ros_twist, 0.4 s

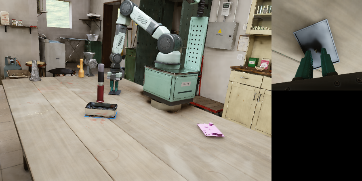R 168 -364 28, 1 2 -100, -65 76 0, 22. Camera 884 850 420, -58 -77 -27, -81 58 8

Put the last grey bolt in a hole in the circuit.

twist: {linear: {x: -0.004, y: -0.003, z: 0.004}, angular: {x: 0.46, y: -0.52, z: 0.00}}
gripper: {position: 0.029}
